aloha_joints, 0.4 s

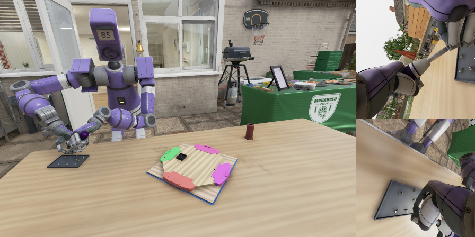R joints 86 77 -79 123 80 -38 -107, 462 -218 42, 78 10 -61, -48 72 -50, 0, tips 18 39 106, 19 52 108, 7 44 67, -10 42 59. L joints 55 -1 -51 105 -24 -59 -1, 555 -113 95, 72 15 -68, -54 74 -40, 0, tips 36 -63 103, 20 -36 71, 6 -35 70, -9 -31 64. Torso joints 356. Base. Camera 1214 188 464, -92 17 -36, 19 98 -3
[0.953, -0.016, -0.883, 1.828, -0.416, -1.034, -0.019, 0.00, 0.036, -0.063, 0.103, 0.020, -0.036, 0.071, 0.006, -0.035, 0.070, -0.009, -0.031, 0.064, 1.505, 1.343, -1.374, 2.150, 1.391, -0.659, -1.864, 0.00, 0.018, 0.039, 0.106, 0.019, 0.052, 0.108, 0.007, 0.044, 0.067, -0.010, 0.042, 0.059, 0.356, 0.000, 0.000, 0.000]

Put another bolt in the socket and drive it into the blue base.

[0.959, 0.111, -0.920, 1.806, -0.444, -0.665, 0.099, 0.00, 0.034, -0.065, 0.101, 0.021, -0.043, 0.057, 0.006, -0.045, 0.056, -0.010, -0.044, 0.054, 1.597, 1.281, -1.397, 1.923, 1.943, -0.877, -2.362, 0.00, 0.018, 0.041, 0.105, 0.020, 0.048, 0.106, 0.007, 0.044, 0.067, -0.010, 0.041, 0.059, 0.356, 0.000, 0.000, 0.000]
